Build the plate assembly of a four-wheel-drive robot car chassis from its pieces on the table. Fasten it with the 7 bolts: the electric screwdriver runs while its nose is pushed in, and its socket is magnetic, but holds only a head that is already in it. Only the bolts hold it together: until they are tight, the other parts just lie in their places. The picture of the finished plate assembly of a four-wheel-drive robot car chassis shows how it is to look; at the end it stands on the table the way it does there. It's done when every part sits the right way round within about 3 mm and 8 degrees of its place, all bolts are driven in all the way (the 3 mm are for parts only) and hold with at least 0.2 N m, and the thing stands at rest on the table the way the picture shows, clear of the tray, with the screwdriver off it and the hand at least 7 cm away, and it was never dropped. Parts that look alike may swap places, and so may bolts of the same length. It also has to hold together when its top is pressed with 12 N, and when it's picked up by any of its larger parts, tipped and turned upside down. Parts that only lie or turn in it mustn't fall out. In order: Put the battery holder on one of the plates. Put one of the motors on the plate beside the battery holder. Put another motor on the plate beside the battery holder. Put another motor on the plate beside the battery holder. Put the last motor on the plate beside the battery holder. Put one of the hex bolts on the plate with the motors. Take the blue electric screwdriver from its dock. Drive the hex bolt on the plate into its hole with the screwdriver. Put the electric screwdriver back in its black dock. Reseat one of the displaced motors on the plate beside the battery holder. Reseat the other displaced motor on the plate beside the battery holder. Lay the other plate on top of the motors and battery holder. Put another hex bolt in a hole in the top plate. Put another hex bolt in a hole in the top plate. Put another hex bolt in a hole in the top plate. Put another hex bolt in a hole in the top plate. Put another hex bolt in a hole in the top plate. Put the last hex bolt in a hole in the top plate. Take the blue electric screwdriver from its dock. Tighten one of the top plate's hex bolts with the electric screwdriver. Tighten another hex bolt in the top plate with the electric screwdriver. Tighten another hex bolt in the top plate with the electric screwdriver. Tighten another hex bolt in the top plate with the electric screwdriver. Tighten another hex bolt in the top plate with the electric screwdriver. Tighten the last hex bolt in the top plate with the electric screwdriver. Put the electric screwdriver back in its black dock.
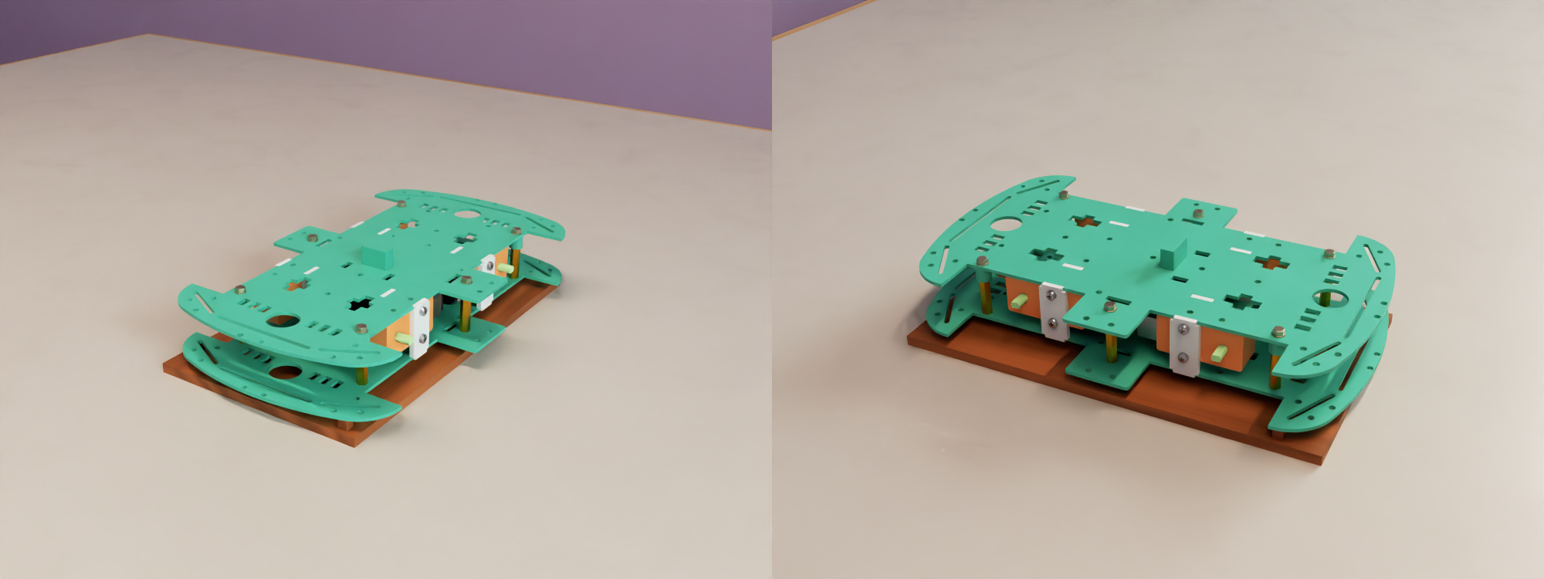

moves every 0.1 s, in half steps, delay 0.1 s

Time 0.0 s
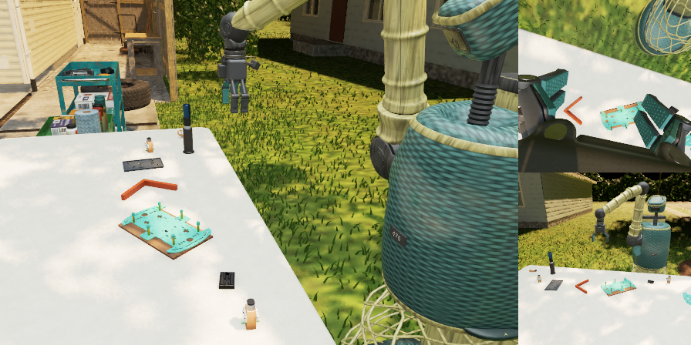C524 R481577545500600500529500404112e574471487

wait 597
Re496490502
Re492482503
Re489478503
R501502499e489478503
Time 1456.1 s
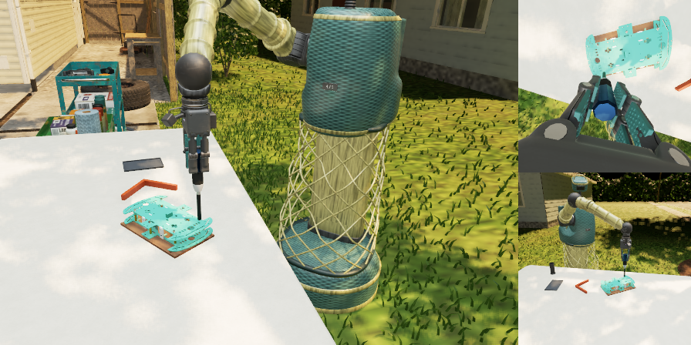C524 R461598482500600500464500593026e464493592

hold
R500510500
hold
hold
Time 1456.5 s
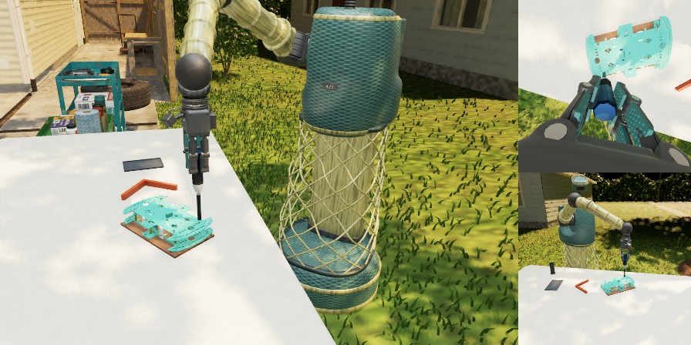C524 R461598481500600500464500593026e464493592

hold
hold
hold
hold
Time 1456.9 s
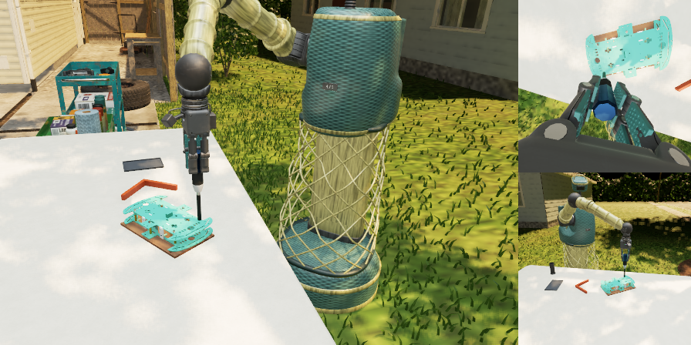C524 R461598481500600500464500593026e464493592

hold
hold
hold
hold
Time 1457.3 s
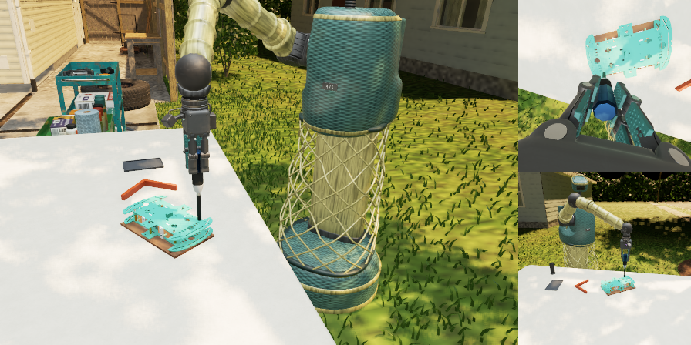C524 R461598481500600500464500593026e464493592

hold
hold
R500510500
R500512500
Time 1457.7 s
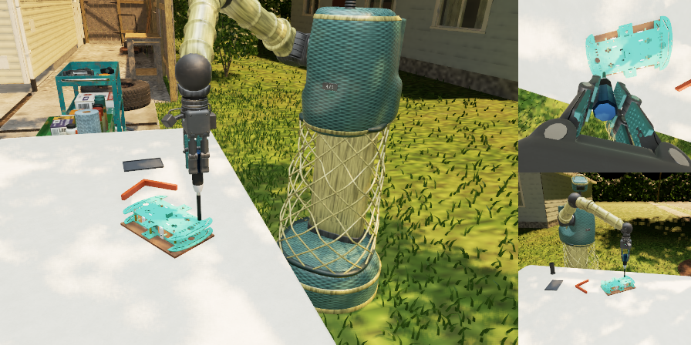C524 R461598481500600500464500593026e464493592

hold
hold
hold
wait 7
R494504500500500497500
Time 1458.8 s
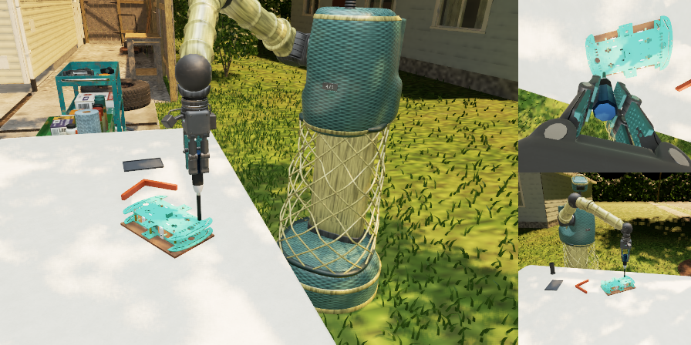C524 R461598481500600500464500593026e464493592

R489498501498500493500
R473500503499500483500
R461504505496500475500e437548524
R451506507496500469500e422568532
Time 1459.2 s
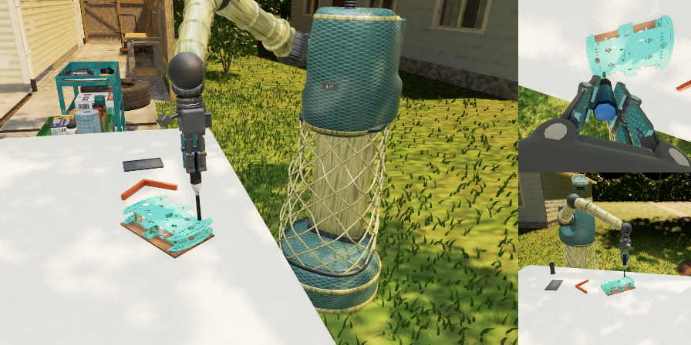C524 R457597482509600499464504593026e456499596

R451506507496502469500
R455508505494502471500e443572524
R458510505495500473500e450578522
R461510505495500476500e456576519
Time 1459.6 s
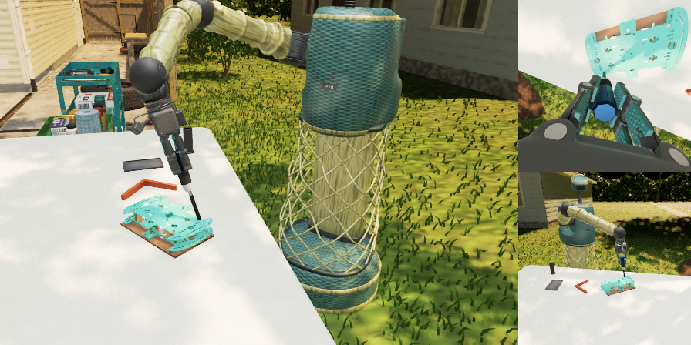C524 R448599483533594497466515593026e443516601

R468510506496502478500e464568516
R480508504497502486500
R496504502498500493500
R501498499
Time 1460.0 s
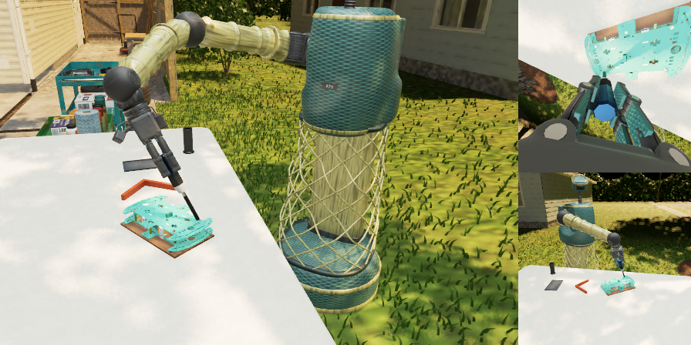C524 R442601484546589494469522592026e438525603

R501496499
R501492499
R501490501
hold
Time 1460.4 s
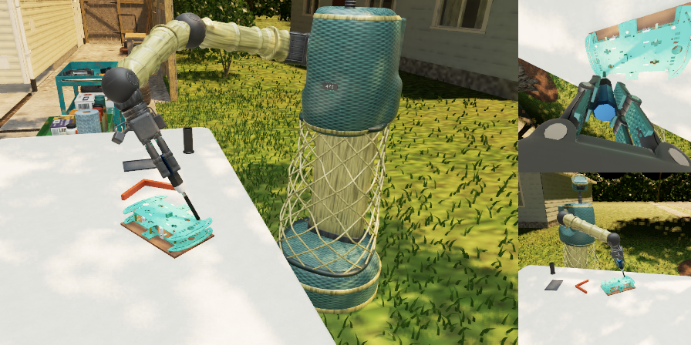C524 R442601484546589494469522592026e438525603

R503494500
R503496500501500501500
hold
hold
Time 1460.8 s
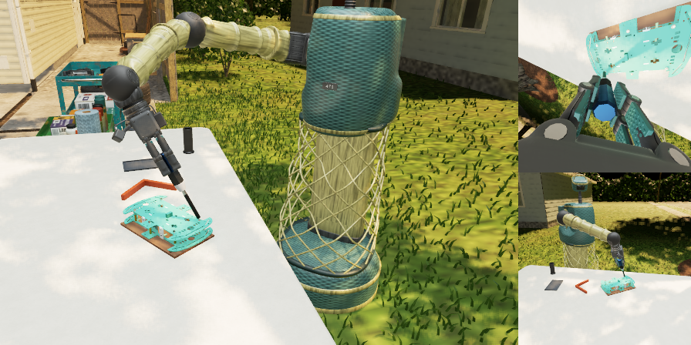C524 R442600484545589494469521593026e439524603

R500498500
hold
hold
hold
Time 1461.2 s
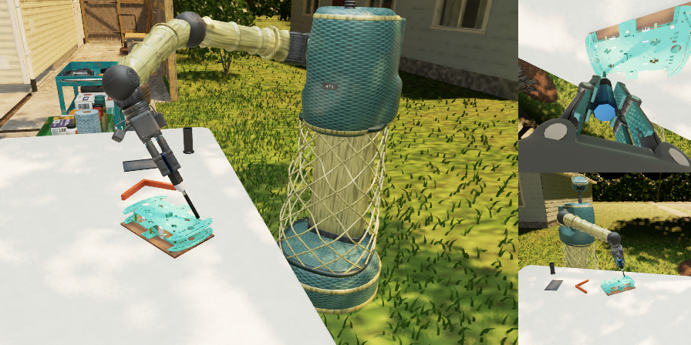C524 R442600484545589495469521593026e439525603

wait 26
R501494499
R503490497499500501500
R505484491500500508500
R508478483502500515500
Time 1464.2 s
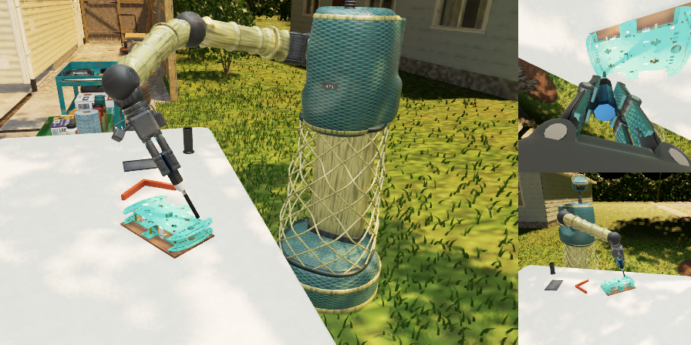C524 R442599483544590494469521593026e439523602

R514474470504500522500
R519472461503500530500
R522476455504500534500
R521482454504500534500
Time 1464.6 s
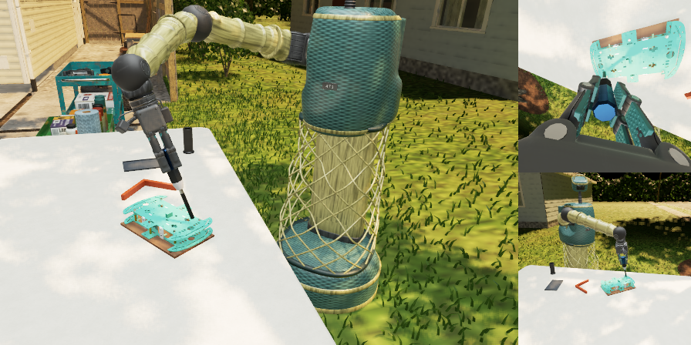C524 R445594476527596497466513593026e450517594

R521490457503500532500
R518494462503500530500
R514494472502500521500
R511496483501500514500
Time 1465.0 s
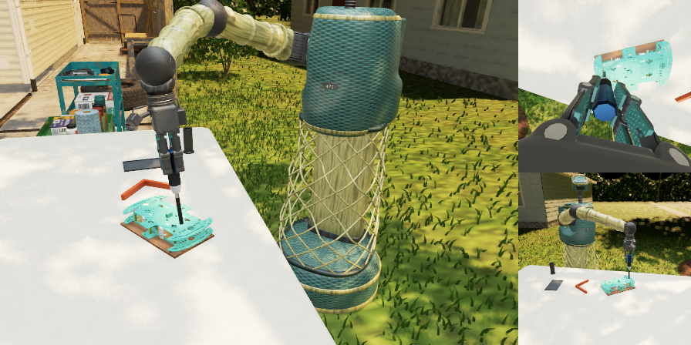C524 R449593467505600500464502593026e462514585

R505498491500500508500
hold
hold
hold
